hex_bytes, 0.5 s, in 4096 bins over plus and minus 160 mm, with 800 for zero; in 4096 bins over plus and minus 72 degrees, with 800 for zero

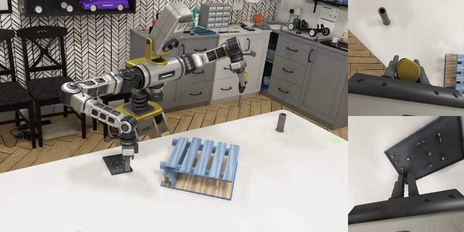R -137 924 1414, 0 100 0, -16 0 99, 10. L 411 659 1863, 38 91 -16, -41 1 -91, 36. Base. Camera 944, 3 42 90, 100 -7 0

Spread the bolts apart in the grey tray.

7FD7FF804800800800ED9800800800800800800C2D800800800
